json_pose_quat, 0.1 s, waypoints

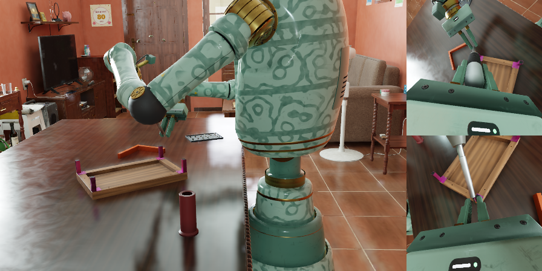R 449 -60 108, -3 72 -69, 100 3 -1, 14. L 447 68 239, 1 -66 -75, -73 51 -45, 32. Base. Camera -227 1250 483, 36 -90 -26, -93 -37 -3
{"right": {"position": [0.449, -0.060, 0.108], "rotation": [0.286, -0.640, -0.660, -0.270], "gripper": 0.014}, "left": {"position": [0.447, 0.068, 0.239], "rotation": [0.136, 0.374, -0.858, 0.324], "gripper": 0.032}, "base": [0.000, 0.000, 0.000]}

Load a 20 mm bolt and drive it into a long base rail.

{"right": {"position": [0.449, -0.069, 0.116], "rotation": [0.286, -0.639, -0.660, -0.271]}, "left": {"position": [0.447, 0.068, 0.241], "rotation": [0.139, 0.378, -0.856, 0.325], "gripper": 0.022}}
